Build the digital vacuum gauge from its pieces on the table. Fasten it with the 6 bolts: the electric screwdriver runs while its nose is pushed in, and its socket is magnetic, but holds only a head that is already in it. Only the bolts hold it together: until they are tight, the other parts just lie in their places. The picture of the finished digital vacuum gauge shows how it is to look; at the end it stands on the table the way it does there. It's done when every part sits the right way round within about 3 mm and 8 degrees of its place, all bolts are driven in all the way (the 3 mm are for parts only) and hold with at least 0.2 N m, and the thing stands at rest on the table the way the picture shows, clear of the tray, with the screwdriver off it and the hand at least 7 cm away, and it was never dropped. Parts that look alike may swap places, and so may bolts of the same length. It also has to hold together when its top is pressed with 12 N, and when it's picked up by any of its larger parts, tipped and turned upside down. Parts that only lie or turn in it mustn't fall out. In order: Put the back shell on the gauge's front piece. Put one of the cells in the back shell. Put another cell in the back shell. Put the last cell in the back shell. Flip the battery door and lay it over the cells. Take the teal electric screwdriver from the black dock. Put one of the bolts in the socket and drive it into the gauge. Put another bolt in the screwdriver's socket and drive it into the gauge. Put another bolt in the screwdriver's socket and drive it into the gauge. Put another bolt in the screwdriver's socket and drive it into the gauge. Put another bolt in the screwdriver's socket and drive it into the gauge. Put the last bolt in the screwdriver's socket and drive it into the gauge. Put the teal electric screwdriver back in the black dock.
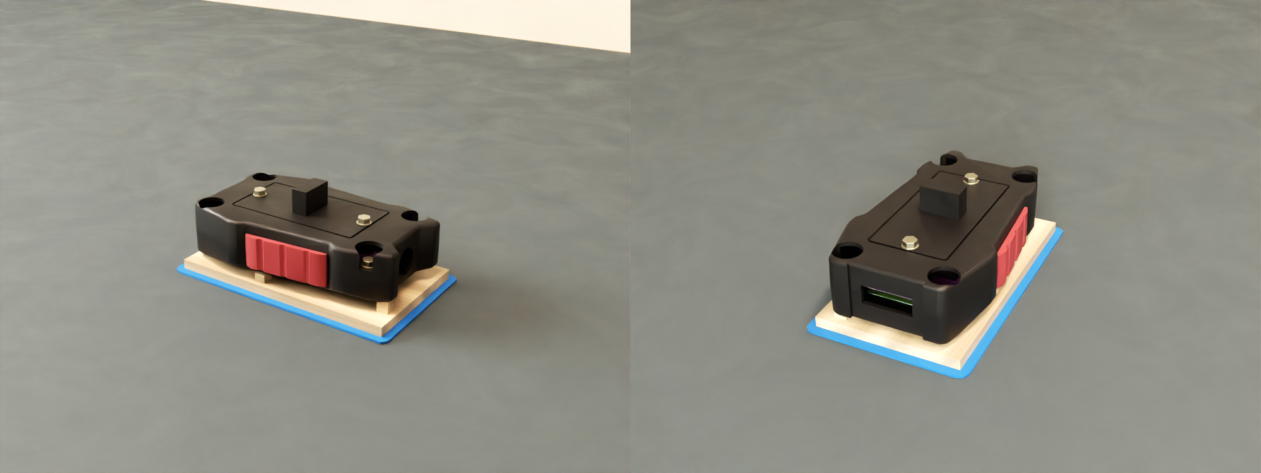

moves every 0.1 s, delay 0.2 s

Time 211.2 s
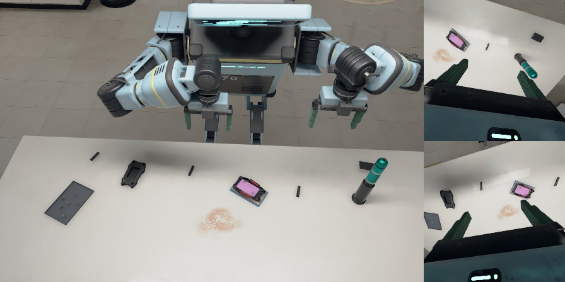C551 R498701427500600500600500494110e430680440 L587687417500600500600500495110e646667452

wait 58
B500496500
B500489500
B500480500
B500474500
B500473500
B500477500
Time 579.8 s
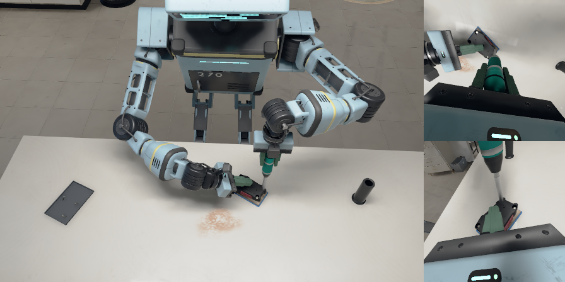C551 R534754411587545518521499402000e428731452 L545723409500600499600500495032e615684438

hold
hold
L500505499
hold
hold
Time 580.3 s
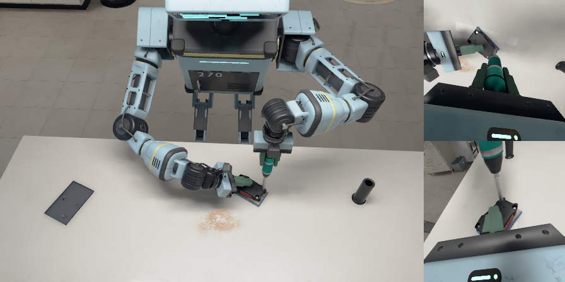C551 R534754411587545518521499402000e428731452 L545723409500600499600500495032e615684438

hold
L500505499
hold
hold
L500505500
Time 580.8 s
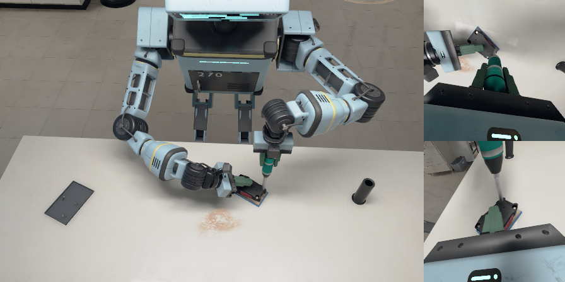C551 R534754411587545518521499402000e428731452 L545723409500600499600500495032e615684438

hold
hold
L500506499
hold
L500505499
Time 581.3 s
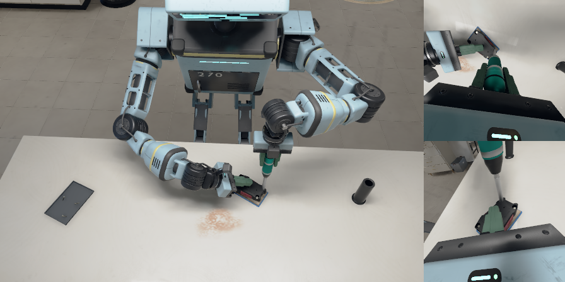C551 R534754411587545518521499402000e428731452 L545723409500600499600500495032e615684438

hold
hold
hold
hold
hold
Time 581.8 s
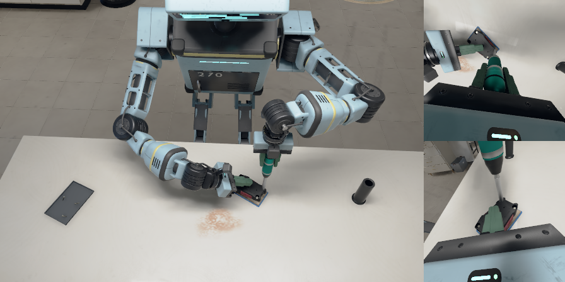C551 R534754411587545518521499402000e428731452 L545723409500600499600500496032e615684438

hold
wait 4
L500503500
L500499500
L500495500
L499493499
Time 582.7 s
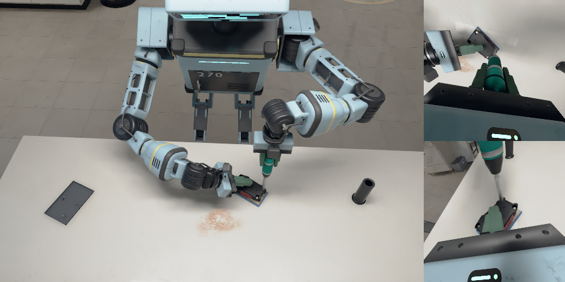C551 R534754411587545518521500402000e428731452 L545723409500600499600500495032e615684438

L499489499
L499488500e500489500
L500493500
hold
hold
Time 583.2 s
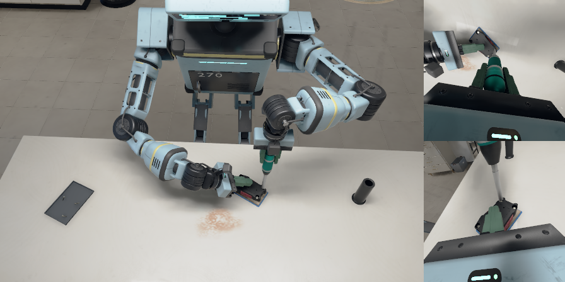C551 R534754411587545518521500402000e428731452 L545719409500600499600500495032e615681437

hold
R499508500
R499507500
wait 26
L500499500
R498504500 L499496499
R495500499 L498491499
R488494497 L495482498e495483499
R480487495502501502514 L491474497e492474498
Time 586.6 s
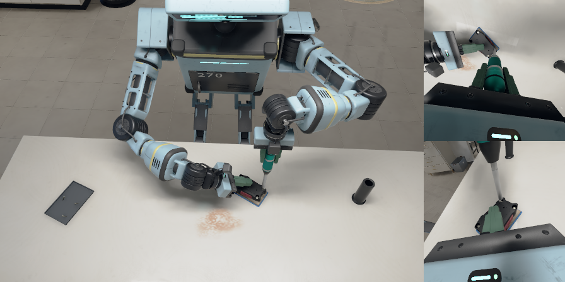C551 R534754411587545518521500402000e428731452 L545718409500600499600500495032e615680437

R471485494506504504509 L485468496e486469497
R463490494512507507507e473488501 L481470495e480470496
R456491491517512510500 L473471492
R451503494524516515500 L469484492500500500500
R450499490526519516500 L462486490
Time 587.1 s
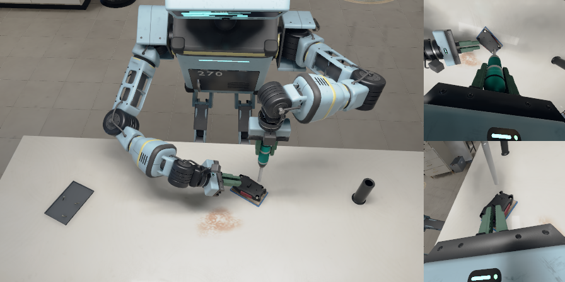C551 R521748408585549517515509401010e419724452 L539704407499600499600500495032e608667436

R451505491527522516500 L460495490e461492491
R451506491526523517500 L462498491
R450504491525524517500 L469497491
R450503490525526516500 L479497493
R450505491524527516500e483478507 L488499496
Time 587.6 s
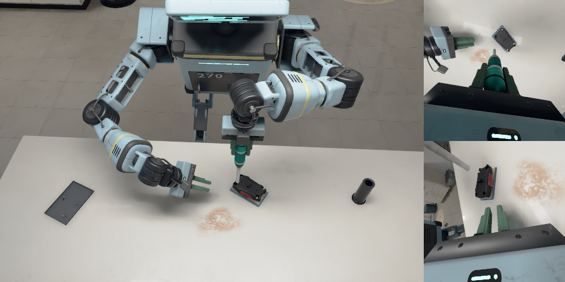C551 R497750405577563515477549416013e404716455 L521700402500600499600500495032e589663431

R449504491522527516500 L494500498
R449503491521528516500
R449504492521529516500
R448502491519531515500
R449503491517532515500
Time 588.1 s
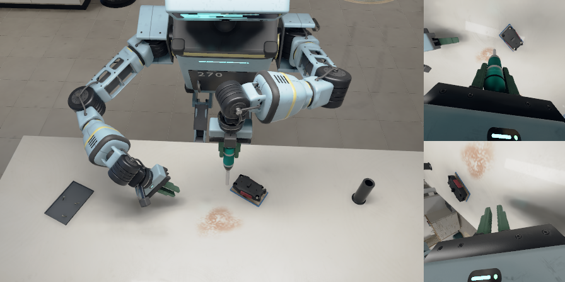C551 R467752400561579511426561472013e394705459 L513700400500600499600500495032e582662431

R449504492516532515500
R449503492515532514500
R449503492514533514500
R451502492513534514500
R450502491511535514500
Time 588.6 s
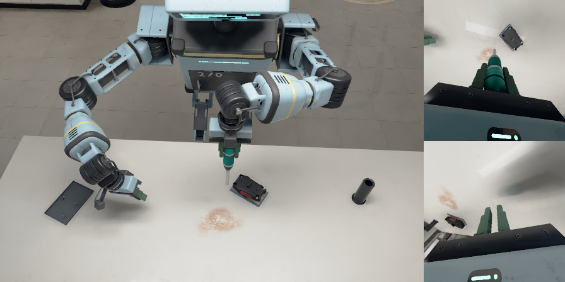C551 R442753396545589508415541532013e388698463 L513699400499600499600500495032e582662431

R449502491509536513500
R449503491508536513500e497490501
R448503491507536512500
R449502491506536512500
R448504491504537512500
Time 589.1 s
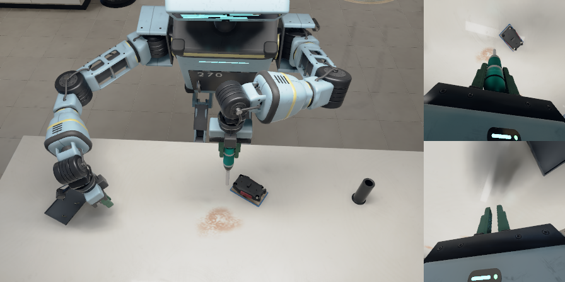C551 R412755391525597504454508589013e386693464 L513700400499600499600500495032e582662430

R449504490502536512500
R453503492501533511500
R461501494500528509500
R472501495500521506500
R483500496500513504500
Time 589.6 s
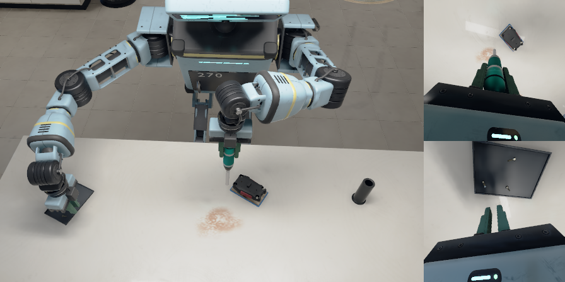C551 R385756387506600501519498598013e387692462 L513699400499600499600500495032e582662431

R492500498
hold
R500500500
R501500500500500500500
hold
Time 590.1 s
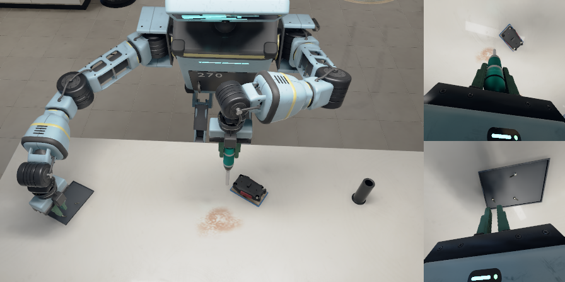C551 R376756385500600500539500592013e389691460 L513700400499600499600500495032e582662431

hold
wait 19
R500503500
R501508500500501500500
R502512500
R502515500
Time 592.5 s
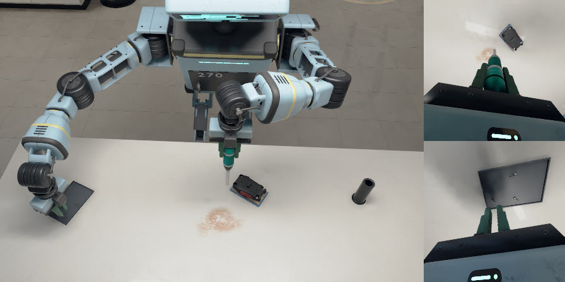C551 R377757385500600500539500592013e389692460 L513699400499600499600500495032e582662431

R501516500
R501516500
R501513500
R500509500
R499505500
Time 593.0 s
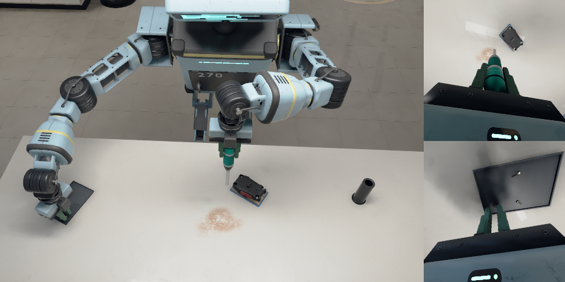C551 R378765385500600501540500592013e391695459 L513699400499600499600500495032e582662431

hold
hold
R500500500500500500494
hold
hold
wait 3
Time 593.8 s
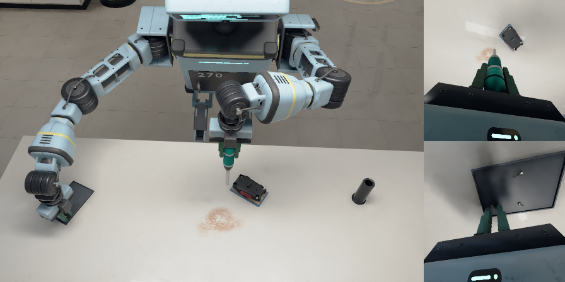C551 R377767385500600500540500592012e391697459 L513699400499600499600500495032e582662431

hold
R499500501
R498500502
R497500502
R497500501
R498501500
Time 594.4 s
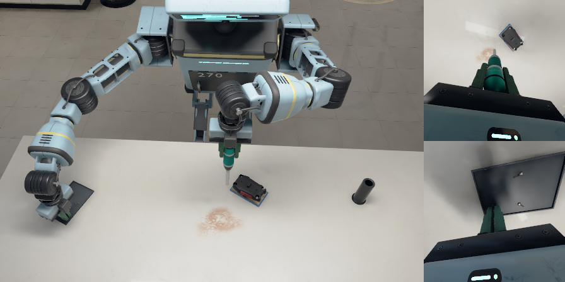C551 R377767385500600500540500592004e391697459 L513700400499600499600500495032e582662431

R500502500
R500502500
R500502500500500500495
hold
hold
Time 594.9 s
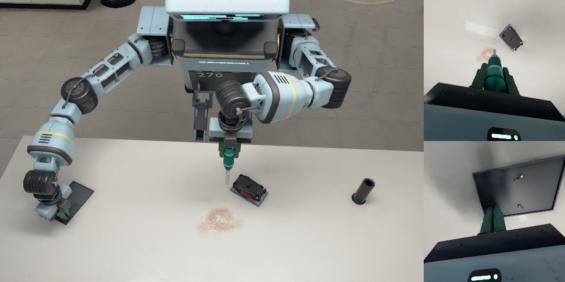C551 R376767386500600500540500592004e391697459 L513699400499600499600500495032e582662431

hold
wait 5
R500499500
R501495500500499500500
R506487500499494498500
R511479502499488495500
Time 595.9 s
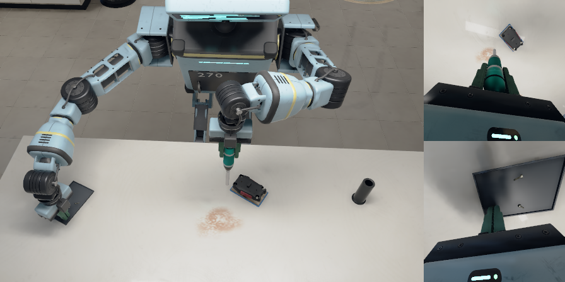C551 R376767385500600500540500592002e391697459 L513700400499600499600500495032e582662431

R520474503498480491500
R528473504497473488500
R536477504495468486500
R540483505493466485500
R544490506491466485500e493501509
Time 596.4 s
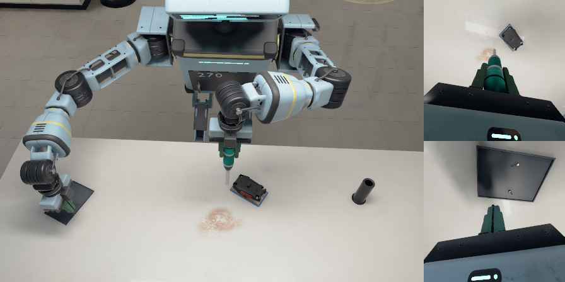C551 R386755387514599498507501600002e387693463 L513699400499600499600500495032e582662431

R547495506489466485500
R549497505487466485500
R548498505485467485500
R548498505483469485500
R548499507481470485500
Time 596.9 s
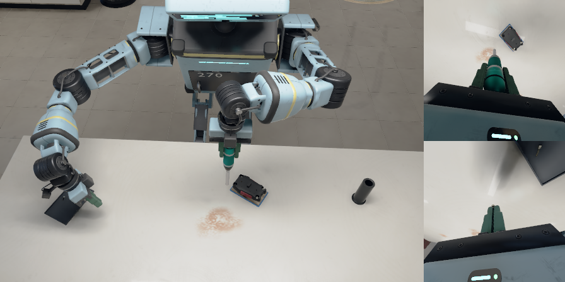C551 R411751389541591497449526582002e384694467 L513699400499600499600500495032e582662431

R548498507479471485500
R548497506478471485500
R548497506476473486500
R548497506474474486500
R547497506473476486500
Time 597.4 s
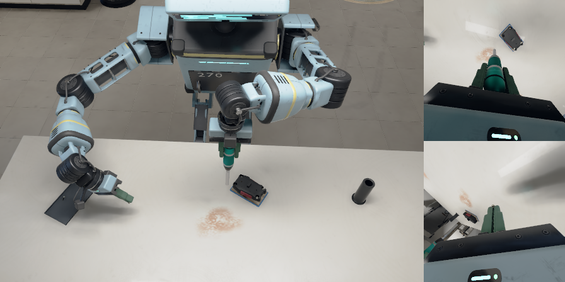C551 R437750392566575495429565529002e383702470 L513699400499600499600500495032e582662431

R547498506472478485500e508518500
R547498505471479486500
R546497505469481486500
R546498507468482486500
R546497508467484486500
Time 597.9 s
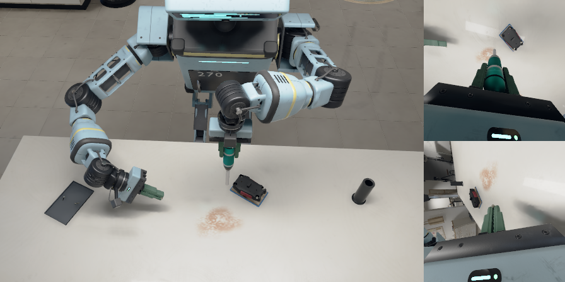C551 R462748395585553494449577462002e387712470 L513699400500600499600500495032e582661431

R546496507466486486500
R547496507466488486500
R546496507465491486500
R545496508465492486500
R543496506469494488500
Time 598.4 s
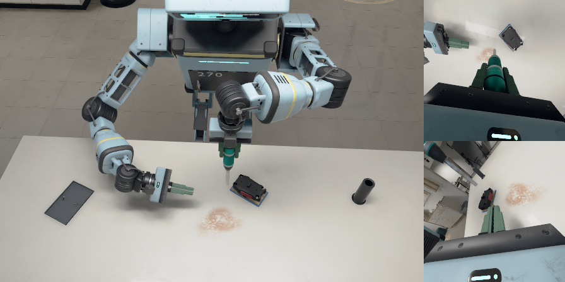C551 R487747398596526494483545412002e397727470 L513699400500600499600500495032e582662431

R542497504474497490500
R536498502482499494500
R530499501490499497500
R521499500496499498500
R512500500
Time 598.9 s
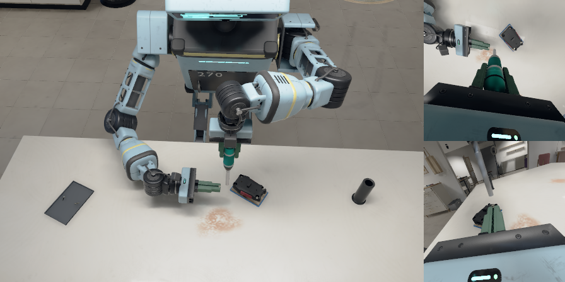C551 R507745400600506494494504400002e414741470 L513700400500600499600500495032e582662431

R505500500
hold
hold
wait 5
R500498500
R500496500
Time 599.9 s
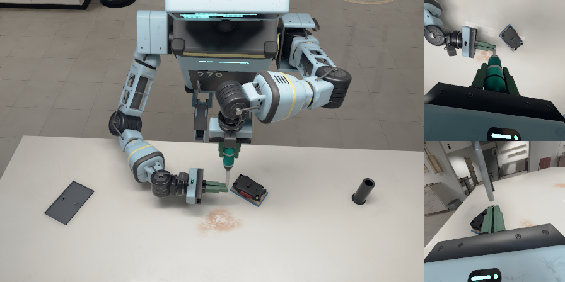C551 R513745400600504495495500400002e418743468 L513699400499600499600500495032e582662431

R500494500
R500494500
R500496500
R500497500
R500497500
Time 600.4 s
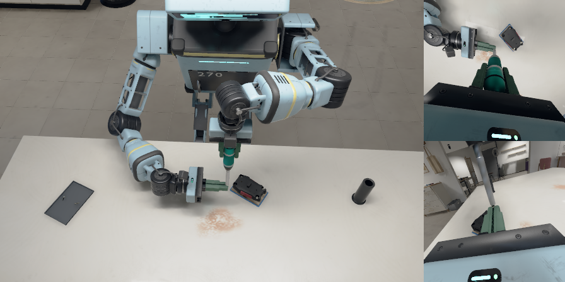C551 R514743400600505495495500400002e418742468 L513699400499600499600500495032e582662431

R500496500
R500495499
R500493499
R500492499
R500492500
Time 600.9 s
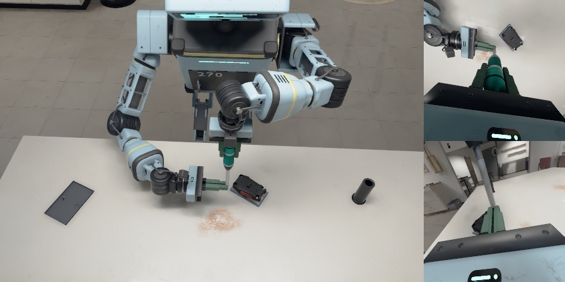C551 R514742400600505495495500400002e417741468 L513699400499600499600500495032e582661431

hold
hold
R501500500
R501503500
hold
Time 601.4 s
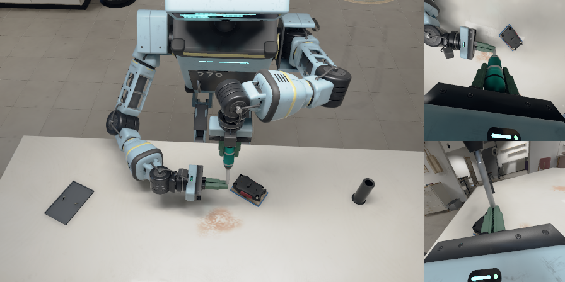C551 R513740400600506495495500400002e416741467 L513698400500600499600500495032e582661431

hold
R500500501500500500500
hold
hold
hold
hold
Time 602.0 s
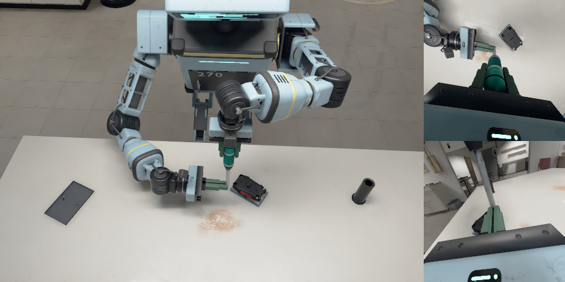C551 R513741400600505495495500400002e417741467 L513699400500600499600500495032e582661431

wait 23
R500499500500500500514
hold
hold
hold
hold
R500502500
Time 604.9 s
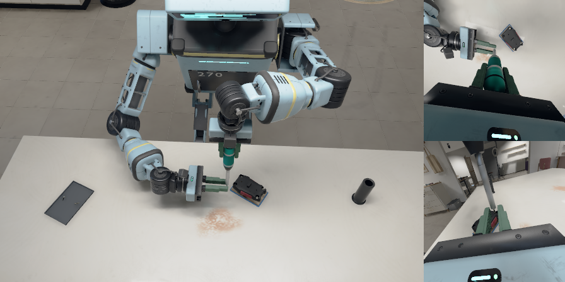C551 R514741400600505495495500400016e417741467 L513700400500600499600500495032e582662431

R500504500
R499508500
R498511500
R500514502500498501500
R504515504499494502484 L500499501
